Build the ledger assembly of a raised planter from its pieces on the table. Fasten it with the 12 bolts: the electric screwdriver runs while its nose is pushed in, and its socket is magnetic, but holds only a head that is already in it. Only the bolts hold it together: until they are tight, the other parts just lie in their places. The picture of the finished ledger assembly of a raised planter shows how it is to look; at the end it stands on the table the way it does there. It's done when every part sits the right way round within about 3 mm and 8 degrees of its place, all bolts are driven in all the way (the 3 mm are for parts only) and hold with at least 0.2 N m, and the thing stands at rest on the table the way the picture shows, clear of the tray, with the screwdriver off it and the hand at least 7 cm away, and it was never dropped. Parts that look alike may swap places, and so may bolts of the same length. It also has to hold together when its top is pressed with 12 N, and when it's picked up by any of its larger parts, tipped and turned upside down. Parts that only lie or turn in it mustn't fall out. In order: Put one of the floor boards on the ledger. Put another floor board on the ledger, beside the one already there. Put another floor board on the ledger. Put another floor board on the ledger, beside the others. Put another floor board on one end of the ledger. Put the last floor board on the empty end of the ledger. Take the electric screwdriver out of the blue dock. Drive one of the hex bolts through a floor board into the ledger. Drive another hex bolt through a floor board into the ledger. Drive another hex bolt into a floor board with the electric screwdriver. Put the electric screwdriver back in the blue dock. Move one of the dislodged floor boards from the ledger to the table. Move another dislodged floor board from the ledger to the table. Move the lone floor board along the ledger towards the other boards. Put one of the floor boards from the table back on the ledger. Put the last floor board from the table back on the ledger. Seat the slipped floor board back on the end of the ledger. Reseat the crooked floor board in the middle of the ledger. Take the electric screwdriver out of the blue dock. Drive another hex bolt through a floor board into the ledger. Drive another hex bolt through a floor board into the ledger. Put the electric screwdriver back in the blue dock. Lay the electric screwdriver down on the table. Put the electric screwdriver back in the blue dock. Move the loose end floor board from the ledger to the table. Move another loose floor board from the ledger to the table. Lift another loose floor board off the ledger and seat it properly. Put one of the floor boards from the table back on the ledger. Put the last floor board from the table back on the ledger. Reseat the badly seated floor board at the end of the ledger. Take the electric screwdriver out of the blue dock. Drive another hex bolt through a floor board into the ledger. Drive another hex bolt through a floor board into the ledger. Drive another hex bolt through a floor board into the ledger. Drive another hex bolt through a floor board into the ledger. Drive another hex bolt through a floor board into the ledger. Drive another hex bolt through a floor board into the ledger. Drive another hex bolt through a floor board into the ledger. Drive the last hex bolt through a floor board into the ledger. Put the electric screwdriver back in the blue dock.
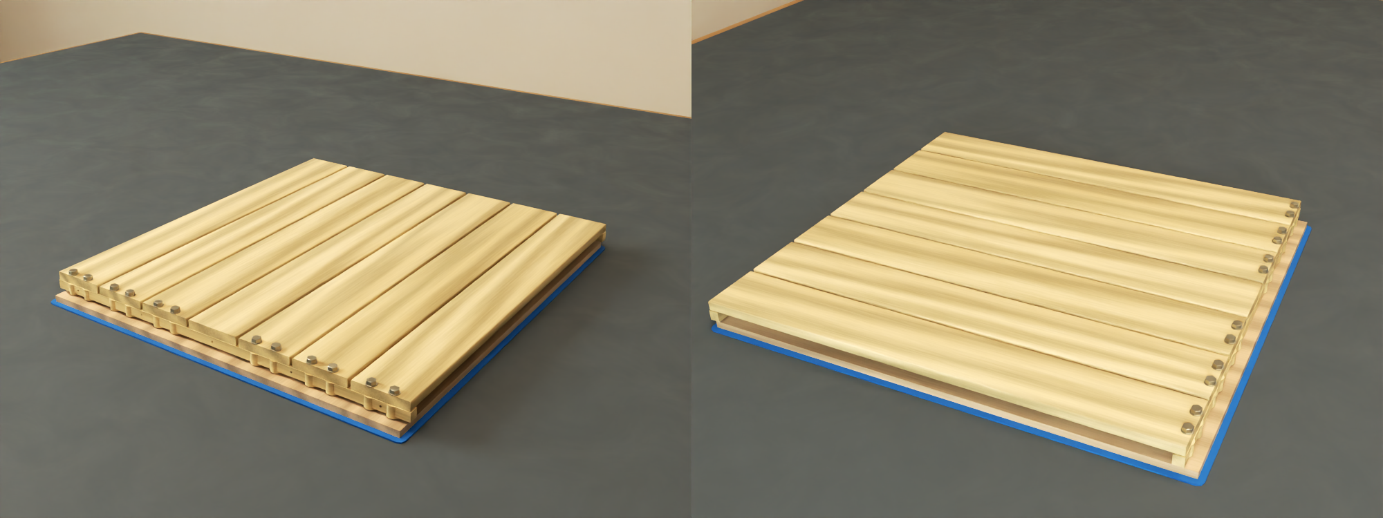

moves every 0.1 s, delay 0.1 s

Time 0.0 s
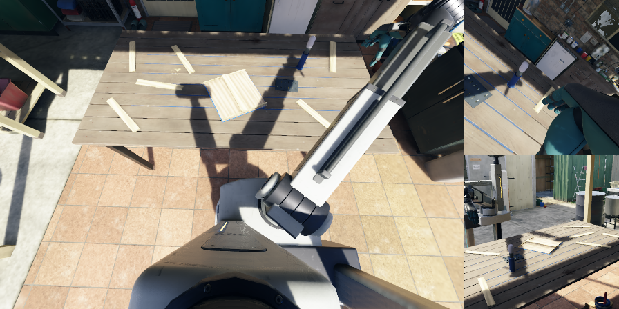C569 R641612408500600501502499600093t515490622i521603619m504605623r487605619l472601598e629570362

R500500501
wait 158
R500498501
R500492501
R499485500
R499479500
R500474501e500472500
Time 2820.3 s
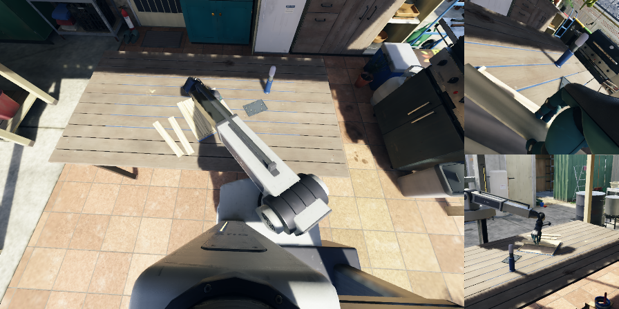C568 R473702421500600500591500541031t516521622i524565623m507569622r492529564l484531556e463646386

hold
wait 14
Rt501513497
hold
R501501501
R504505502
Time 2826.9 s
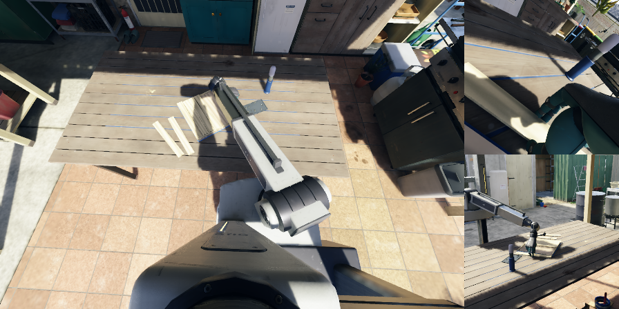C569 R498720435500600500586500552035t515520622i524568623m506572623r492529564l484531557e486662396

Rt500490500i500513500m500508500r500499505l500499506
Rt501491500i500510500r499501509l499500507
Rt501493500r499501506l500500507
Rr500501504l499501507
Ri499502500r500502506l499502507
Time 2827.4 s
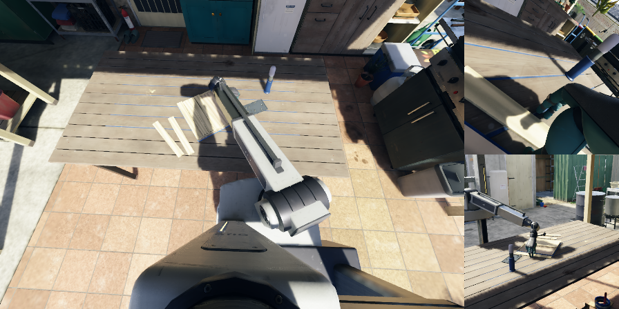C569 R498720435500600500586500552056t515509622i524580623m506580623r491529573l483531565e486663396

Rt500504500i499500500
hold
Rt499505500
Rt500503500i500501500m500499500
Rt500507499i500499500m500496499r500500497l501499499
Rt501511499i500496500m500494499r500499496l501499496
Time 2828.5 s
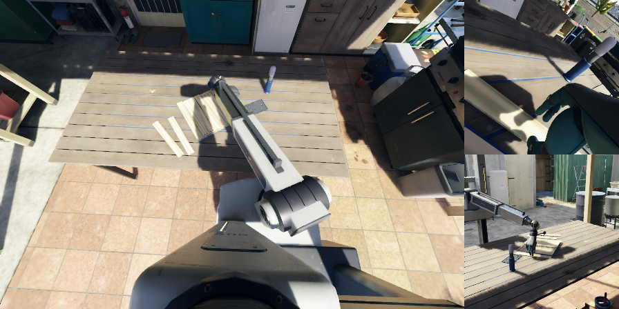C569 R498715435500600500586500552041t516520621i523578623m506576623r492531576l483532567e486657395

R500494501r500500501l499501502
Rt500499500l499501501
R501500500
Rl500500501
hold
hold
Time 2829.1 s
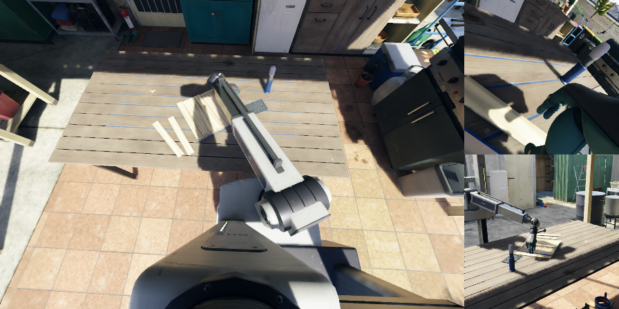C569 R498712435500600500586500552050t515515622i523579623m506580623r492531578l482532570e485656395

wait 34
R501495501
R502490501
R502491501
hold
hold
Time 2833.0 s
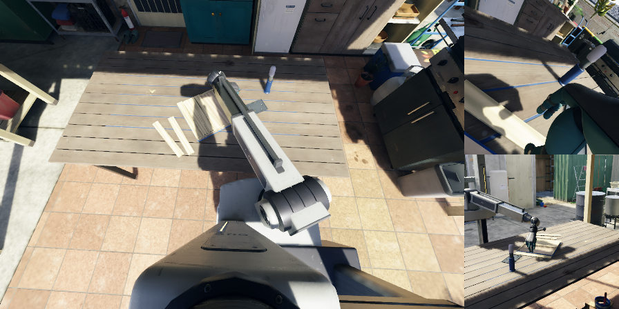C569 R498709435500600500586500552050t515515622i523579623m506580623r492531578l482532570e486653396

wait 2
Ri500502500
Rt500495501i499507499m500492498
Rt500488501i496515498m499478490
Rt500479501i496519497m499465476
Ri495515497m500467469
Ri495510497m501479475
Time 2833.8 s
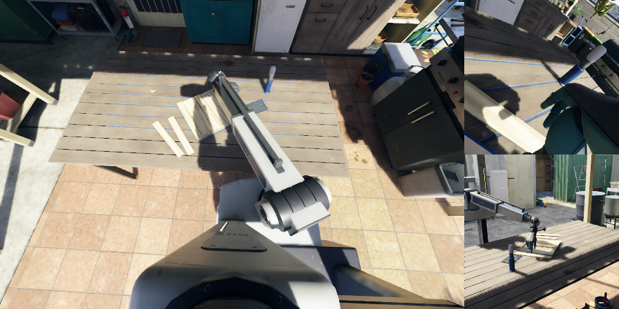C569 R498709435500600500586500552061t515497623i519599620m505546602r492531578l482532570e486653396

Rt500494498
Rt500496499m501497494
Rt500497499
hold
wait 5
R504497499500499500500t500504500i500497501
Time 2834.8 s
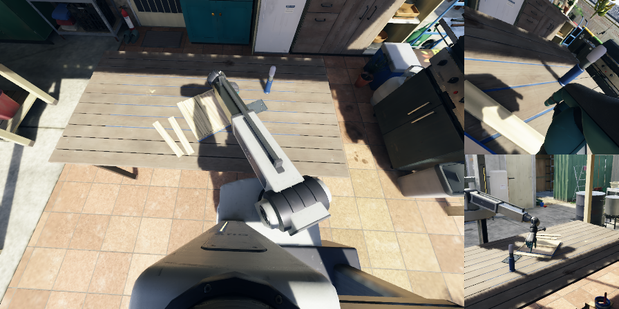C569 R498709435500600500586500552065t515490622i515603619m506537587r492531578l482532570e486653396

R511492496499498500500t500507500i500494502
R519490491497496500500t500510500i500491503
R527492487495493499500t500510500i500490503
R534495483494491498500t500510496i500490497
R540498479494490497500t500511489i500489491
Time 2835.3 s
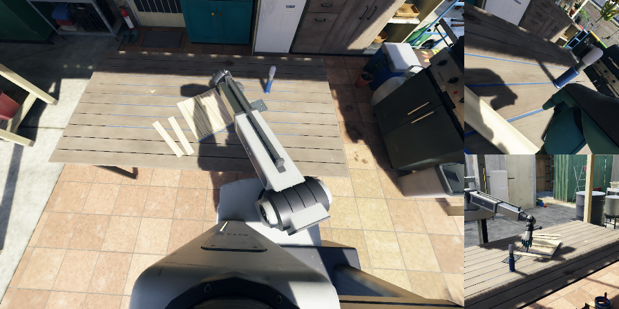C569 R510706430502600494580502560046t515503621i515591622m506537587r492531578l482532570e497649390

R542501476494490497500t500510487i500490485
R543504474493490497500t501508489i501493488
R541508475493490497500t501506494
R539514476494490496500t500503498i500498500
R533519479495491496500t500510498i501490498m500499497r500499497l501500498
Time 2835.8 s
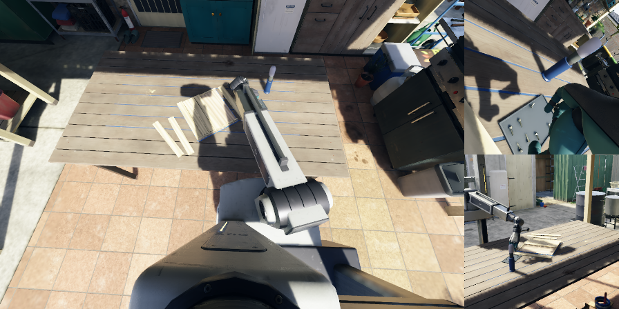C569 R532709416510598483567506574027t516516607i516580607m506537587r492531578l482532570e516651378

R527521485496492497500t501516496i502484494m500498496r500499496l502499496
R520522491497495498500i502486494m500498496r500499496
R511521495t500496500i499505500m500501502r500501502l500501502
R505516498t499488502i498512502l499501502
Ri498512502
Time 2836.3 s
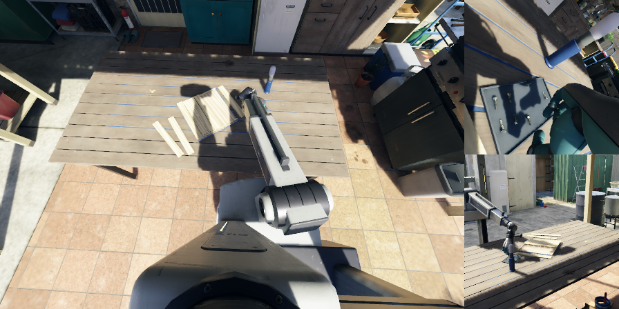C569 R541720411515597480561507579017t516523606i517573605m507536585r492531577l482532569e523660373

Rl500500502
hold
hold
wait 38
R496496504501501502500
R489491509503503504500
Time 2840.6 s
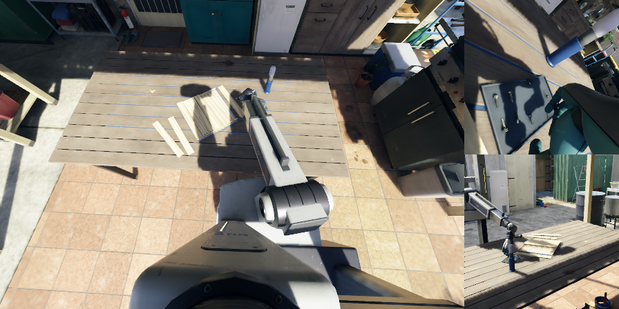C569 R540719411513597481562507578025t516517606i516579605m507536586r492531578l482532570e523659374

R481490514506506507500
R475493519508508509500
R471495521509508510500
R468496520510509511500
R466497519511510511500
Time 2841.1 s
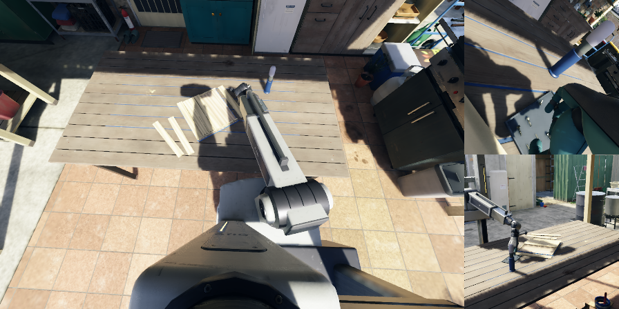C569 R525716421495600495571507570025t516517606i516579605m507536586r492531578l482532570e516656378

R465498519512509511500
R464499520512509510500
R464500520512509510500
R467502518512509509500
R470504515511508508500
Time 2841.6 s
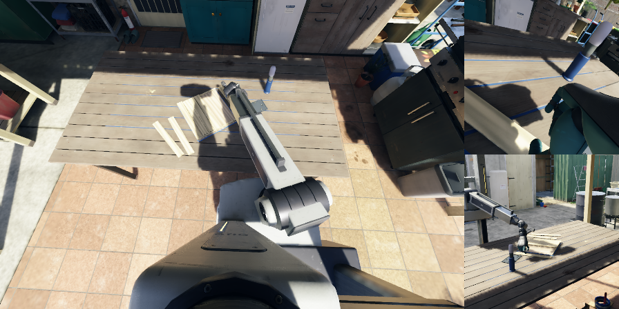C569 R503716433478595521582507557025t516517606i516579605m507536586r492531578l482532570e503659381

R476505511508506506500
R483505509505503504500
R491504505
R498501502
hold
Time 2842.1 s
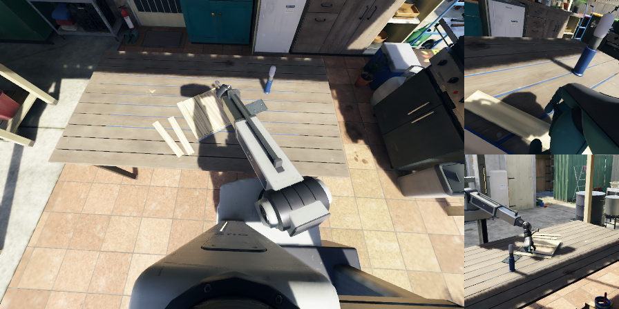C569 R496717436474593528584507554025t516517606i516579605m507536586r492531578l482532570e496662382

hold
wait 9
R501501500
R501504500500501501500
R501508500
R502510500499500501500
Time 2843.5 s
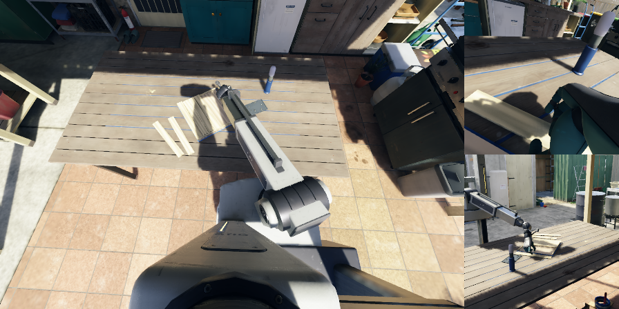C569 R496719436474592528584508553025t516517606i516579605m507536586r492531578l482532570e496664382

R502509499499500502500
R502508500
R501506501
R501505501
R501505500
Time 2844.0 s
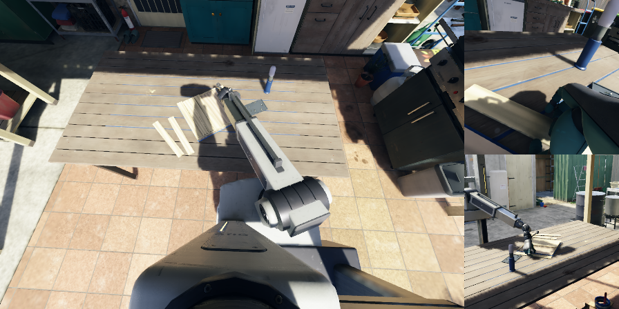C569 R497723436472592527584510553025t516517606i516579605m507536586r492531578l482532570e497667383

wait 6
Ri500500501
hold
hold
R501501501t501503498i500497500
R501502501t501504498i500495500
Rt501504498
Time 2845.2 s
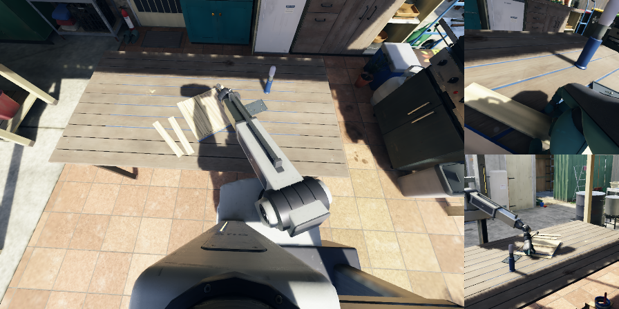C569 R497724436472592528584509553020t517521605i517576605m507536586r492531578l482532570e497667383

R500502501t501504498i501495500
R500502501t501505499i501495500
R500503501t500503500
Ri500498500r500500499
Rt500506499i500495499m500498496r500499496l501500497
Rt501509497i501492497l501499496
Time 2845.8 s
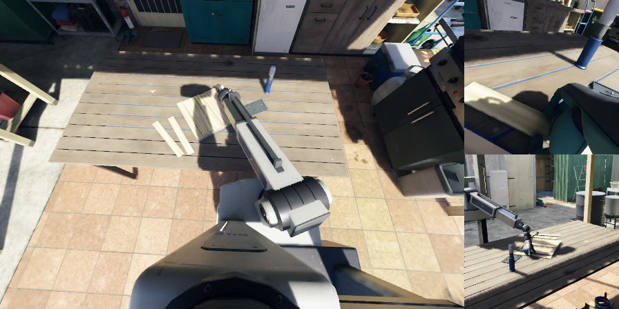C569 R497724436472592528584509553017t517522605i517573605m507536586r492531578l482532570e497668383

Rm500498496r500499496l502499496
Rt501509497i501492498m500498496r500499496l502499496
Rm500498496r500499496l501499496
R500499501m500499496r500499496l501499496
R500496501m500499496r500499496l501499496
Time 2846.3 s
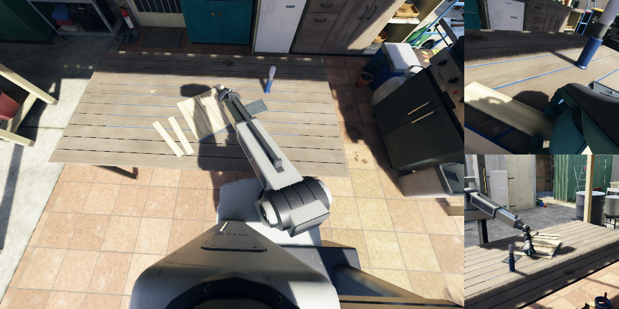C569 R497724436472592528584510553014t517523605i517572604m507533580r492530572l484530563e497668383

R500493502t501510497m500499496r500499496
R501491502i501492498m500499496r500499496l500500498
R502489501i501491497m500499496r500499496
R502488501m500500496r500499496l500501499
R501486501t500508497r500500496l500501499
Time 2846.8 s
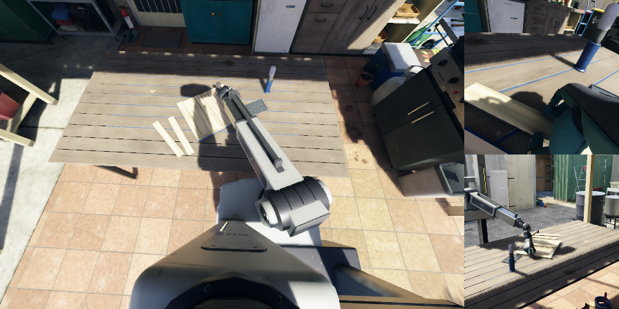C569 R497719436472592527584510553012t518525604i517572605m507532574r492528568l483530559e498663383

R500485500m500500497l500501499
R500488500m500501498l500501499
Rr499500497
hold
hold
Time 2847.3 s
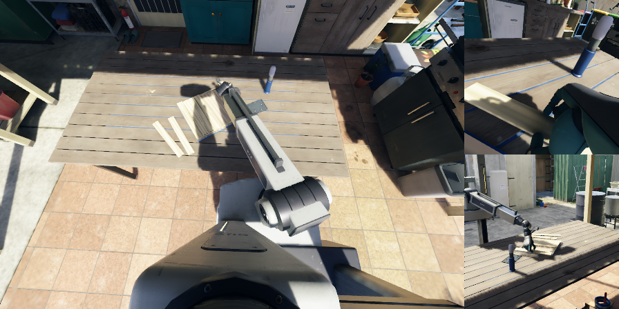C569 R497714436472592527584510553013t518525604i517572605m507533570r492528564l483531557e497659383

hold
Rr500501499
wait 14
Rt499508497
R500496499
R499489498
R494486495499500501500
R487490490499500503500
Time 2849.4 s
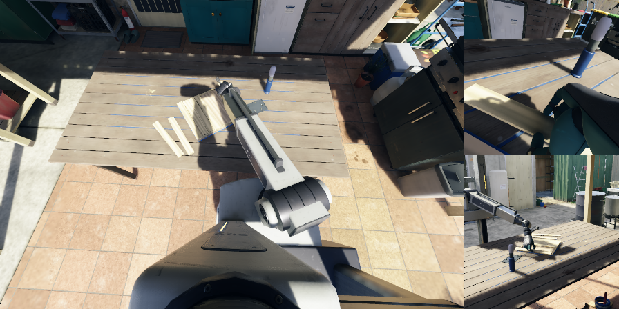C569 R496711436472592527584510553013t517525604i517572605m507533570r492529564l483531557e496656382

R485500488499500504500
R488512491499500503500
R493518495499500502500
R498517498
R501512499
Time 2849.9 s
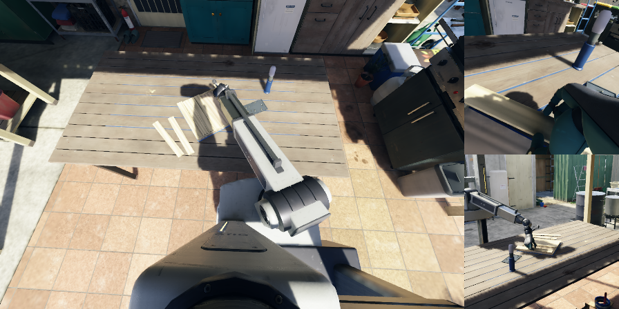C569 R490715431468591526584515553013t517525604i517572605m507533570r492529564l483531557e493660379

hold
Ri502490496
hold
hold
R501500501
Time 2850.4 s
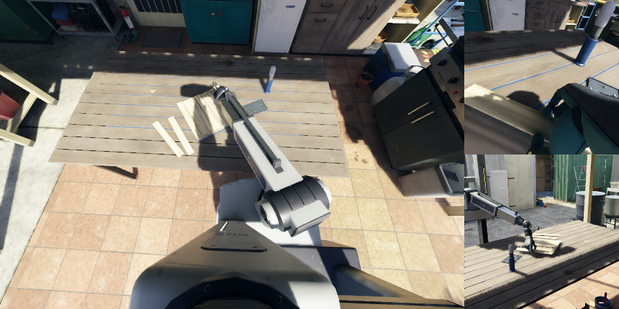C569 R490718431468591526584515553013t517525604i517572605m507533570r492529564l483531557e494661378

hold
Rt501508497
hold
hold
hold
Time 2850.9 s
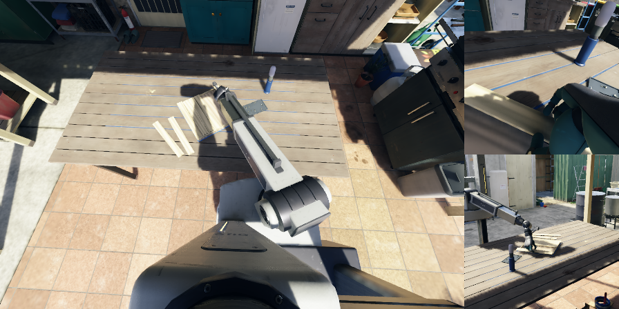C569 R490718431468591526584515553013t517525604i517572605m507533570r492529564l483531557e494661379

hold
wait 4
R501500500497500505500
R501500500493500511500
R501500501491501514500
R501501501491501515500
